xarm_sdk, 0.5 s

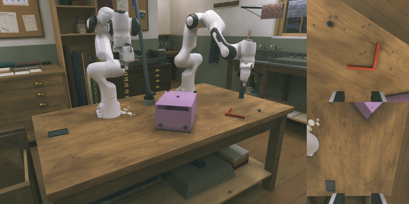R 400 -371 400, 0 0 -100, 100 0 0, 36. L 582 422 225, -1 0 -100, 50 -87 0, 36. Camera 1519 -845 592, -82 48 -32, 51 86 -3
right.set_servo_cartesian([400.3, -370.7, 400.3, 179.8, 0.1, 89.9])
right.set_gripper_position(385)
left.set_servo_cartesian([582.0, 422.4, 225.4, -179.8, 0.3, 30.0])
left.set_gripper_position(386)

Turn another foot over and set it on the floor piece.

right.set_servo_cartesian([400.4, -370.7, 400.2, 179.8, 0.1, 89.9])
left.set_servo_cartesian([610.6, 519.5, 164.0, -179.9, -0.2, 30.2])
